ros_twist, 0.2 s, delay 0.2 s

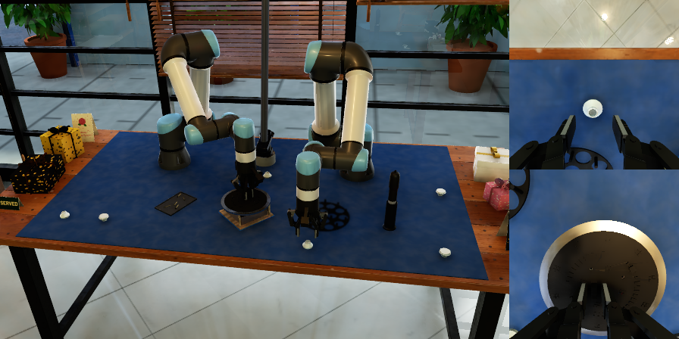R 424 12 856, -1 0 -100, 71 -70 -1, 21. L 602 256 827, -1 0 -100, 0 -100 0, 52. Camera 2000 385 1867, -85 -19 -49, -19 98 -4

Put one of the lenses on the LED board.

right_twist: {linear: {x: 0.000, y: 0.000, z: 0.029}, angular: {x: 0.00, y: 0.00, z: 0.00}}
right_gripper: {position: 0.020}
left_twist: {linear: {x: 0.000, y: -0.001, z: -0.025}, angular: {x: 0.00, y: 0.00, z: 0.00}}
left_gripper: {position: 0.052}
